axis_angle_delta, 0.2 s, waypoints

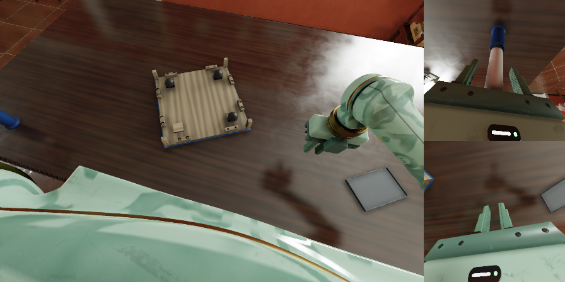R 408 -188 863, 0 0 -100, 9 -100 0, 20. L 262 795 926, 33 -6 -94, 18 98 0, 70. Base. Camera 137 18 1321, 42 13 -90, 29 -96 0

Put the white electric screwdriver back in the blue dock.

right position: 0.0 0.0 0.0
left position: 0.0 0.0 0.1; rotation: -0.67 0.74 -0.06 0.1; gripper: 7.3
base: 0.0 0.0 0.0
